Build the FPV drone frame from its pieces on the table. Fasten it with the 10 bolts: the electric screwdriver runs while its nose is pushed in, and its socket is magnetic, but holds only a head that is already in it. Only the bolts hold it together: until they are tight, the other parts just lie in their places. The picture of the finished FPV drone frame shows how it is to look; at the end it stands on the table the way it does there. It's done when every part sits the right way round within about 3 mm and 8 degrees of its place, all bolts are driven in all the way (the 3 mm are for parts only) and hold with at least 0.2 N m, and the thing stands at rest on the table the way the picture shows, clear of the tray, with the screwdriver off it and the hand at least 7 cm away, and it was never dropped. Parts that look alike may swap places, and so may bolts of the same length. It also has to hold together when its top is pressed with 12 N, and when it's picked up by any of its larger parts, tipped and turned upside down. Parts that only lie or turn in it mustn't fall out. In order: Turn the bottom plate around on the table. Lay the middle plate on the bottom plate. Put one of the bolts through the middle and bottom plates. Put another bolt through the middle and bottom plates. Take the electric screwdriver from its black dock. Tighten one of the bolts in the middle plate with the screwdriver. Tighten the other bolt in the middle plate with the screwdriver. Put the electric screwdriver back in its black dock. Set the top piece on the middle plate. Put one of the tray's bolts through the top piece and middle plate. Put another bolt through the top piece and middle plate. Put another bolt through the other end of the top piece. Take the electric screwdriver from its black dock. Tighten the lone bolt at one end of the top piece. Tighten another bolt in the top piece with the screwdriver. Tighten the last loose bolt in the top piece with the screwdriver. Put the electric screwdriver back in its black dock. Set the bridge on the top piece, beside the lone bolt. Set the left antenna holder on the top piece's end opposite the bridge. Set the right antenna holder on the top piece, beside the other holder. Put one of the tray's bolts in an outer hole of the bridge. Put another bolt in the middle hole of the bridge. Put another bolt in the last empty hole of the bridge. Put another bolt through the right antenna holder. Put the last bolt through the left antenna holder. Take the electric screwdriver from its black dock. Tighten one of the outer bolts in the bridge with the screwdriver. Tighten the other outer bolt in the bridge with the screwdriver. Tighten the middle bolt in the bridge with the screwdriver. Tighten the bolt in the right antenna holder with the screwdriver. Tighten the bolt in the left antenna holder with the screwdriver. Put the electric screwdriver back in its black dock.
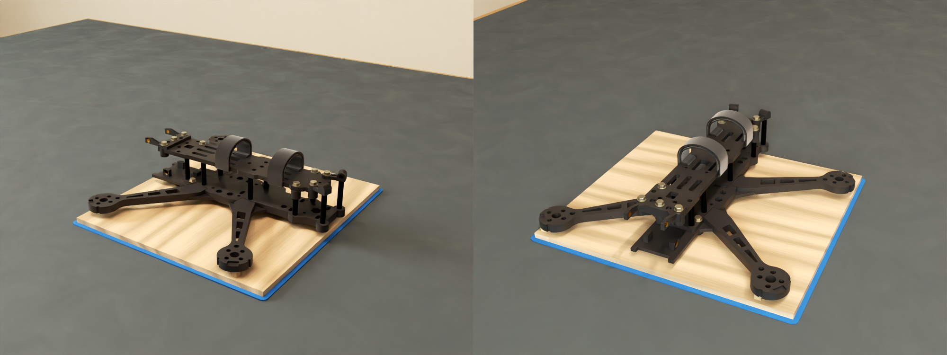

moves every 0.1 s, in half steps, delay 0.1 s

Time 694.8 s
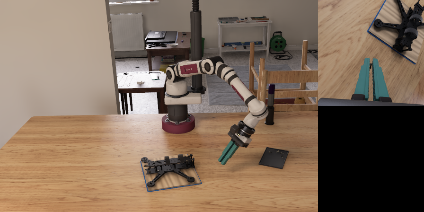C523 R545694560443582498451468581006

R395490487487528537500
R396490490486528539500
R398492494484530538500
R397492498484530538500
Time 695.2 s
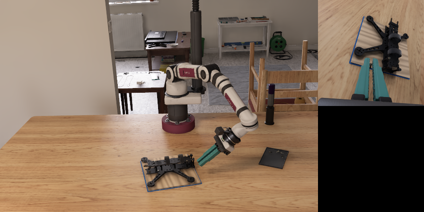C523 R524692558424565505478467592006

R397492503484528538500
R398490508481528538500
R397490513481530538500
R396490519481530538500
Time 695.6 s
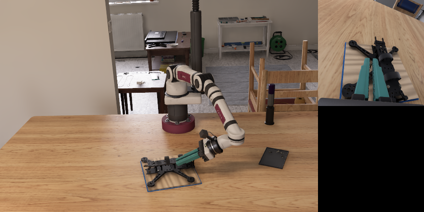C523 R499690559411543518509479597006

R401492522481528538500
R411496522481524535500
R427500518484520530500
R448506516488514521500
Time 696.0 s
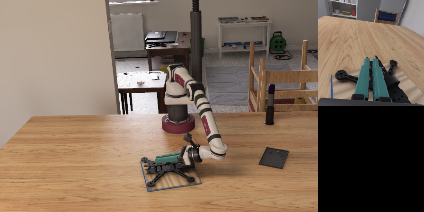C523 R481689563408524530530496595006

R468512512494508513500
R484512506496504507500
R494508501
hold
